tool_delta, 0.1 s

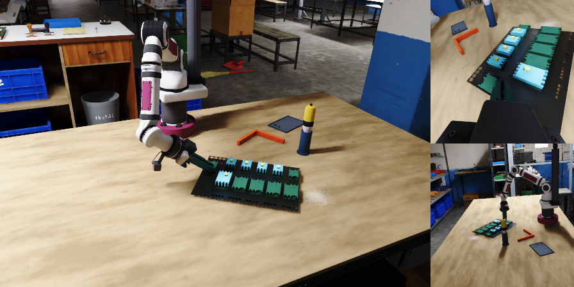R -2 586 942, 70 63 34, 24 25 -94, 6. Camera 621, 1 47 88, 100 -2 0

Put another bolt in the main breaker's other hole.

R498500501500500500494
